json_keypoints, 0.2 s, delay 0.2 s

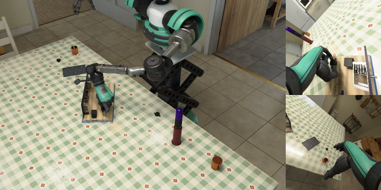R 317 -440 318, 0 0 -100, 100 0 0, 96, tips 15 -12 123, 21 106 124, 4 106 125, -13 107 122, -28 104 102. L 533 167 45, 0 0 -100, 2 -100 0, 11, tips 17 -29 106, 17 -65 108, 6 -45 63, -10 -43 56, -22 -42 51. Base. Camera 988 1220 1069, -43 -64 -63, -83 56 -1
{"right": {"points": [317.2, -439.3, 438.0, 259.2, -439.7, 318.0, 375.2, -439.7, 318.1], "thumb": [14.9, -11.9, 123.1], "index": [21.1, 105.6, 124.2], "middle": [3.9, 106.2, 125.3], "ring": [-12.6, 106.7, 121.6], "little": [-28.2, 104.4, 102.2]}, "left": {"points": [533.7, 166.8, 164.5, 533.6, 151.2, 44.5, 533.1, 182.4, 44.5], "thumb": [16.9, -28.7, 106.1], "index": [17.5, -64.8, 107.8], "middle": [6.3, -44.8, 62.8], "ring": [-9.9, -42.8, 55.9], "little": [-21.8, -41.9, 50.6]}, "base": [0.0, 0.0, 0.000]}

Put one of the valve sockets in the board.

{"right": {"points": [317.2, -439.3, 438.6, 259.4, -439.7, 318.5, 375.4, -439.7, 318.7]}, "left": {"points": [525.7, 153.2, 164.2, 520.6, 144.8, 44.2, 530.2, 162.3, 44.2], "thumb": [16.7, -33.6, 103.3], "index": [18.5, -56.8, 104.4], "middle": [6.3, -44.8, 62.6], "ring": [-10.1, -43.1, 55.7], "little": [-21.4, -41.9, 50.5]}}
